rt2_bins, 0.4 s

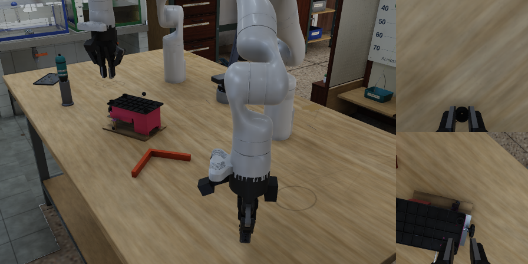R 489 -19 209, 1 0 -100, 62 -78 1, 20. L 494 679 62, 1 0 -100, -64 -77 -1, 15. Camera 906 1118 586, -50 -74 -46, -83 56 0

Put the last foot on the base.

0 130 96 158 159 118 60 77 114 63 138 128 128 128 254
